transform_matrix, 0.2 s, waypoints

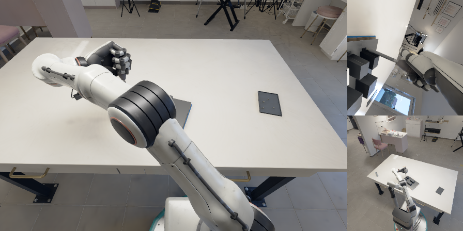R 602 299 180, 1 -96 -27, 100 2 -2, 0, tips 93 135 113, 30 46 98, 8 45 82, -17 46 77, -41 59 63. Base. Head 0 50. Camera 19 159 592, 64 0 -77, 0 -100 0
matrix: -0.028 1.000 0.011 0.602 0.269 0.018 -0.963 0.299 -0.963 -0.024 -0.270 0.180; gripper: 0.000; thumb: 0.093 0.135 0.113; index: 0.030 0.046 0.098; middle: 0.008 0.045 0.082; ring: -0.017 0.046 0.077; little: -0.041 0.059 0.063
base: 0.000 0.000 0.000
head: 0.000 0.874

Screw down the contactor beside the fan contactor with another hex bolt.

matrix: -0.028 1.000 0.011 0.602 0.280 0.018 -0.960 0.298 -0.960 -0.024 -0.281 0.176; thumb: 0.091 0.136 0.114; index: 0.031 0.046 0.094; middle: 0.007 0.049 0.082; ring: -0.017 0.048 0.074; little: -0.041 0.059 0.064
